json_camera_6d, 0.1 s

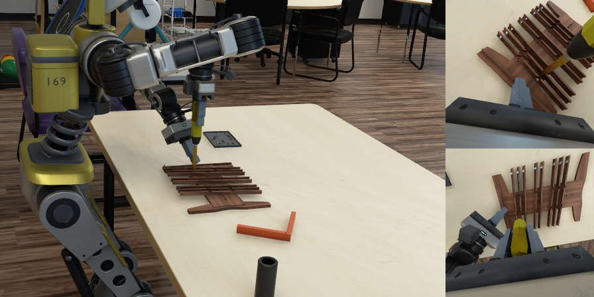R -71 -83 1796, -7 94 34, 37 34 -86, 31. L -84 33 1903, 45 89 -10, -62 23 -75, 0. Base. Camera 1481, 7 -94 -34
{"right": {"position": [-0.071, -0.083, 1.796], "rotation": [0.926, -0.061, 0.372, 0.370, 0.342, -0.864], "gripper": 0.031}, "left": {"position": [-0.084, 0.033, 1.903], "rotation": [0.643, -0.397, -0.655, -0.622, 0.229, -0.749], "gripper": 0.000}, "base": [0.000, 0.000, 0.000]}

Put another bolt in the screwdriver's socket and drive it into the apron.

{"right": {"position": [-0.071, -0.078, 1.797], "rotation": [0.926, -0.059, 0.372, 0.370, 0.337, -0.866], "gripper": 0.021}, "left": {"position": [-0.084, 0.036, 1.903], "rotation": [0.645, -0.395, -0.654, -0.622, 0.226, -0.750], "gripper": 0.000}, "base": [0.000, 0.000, 0.000]}
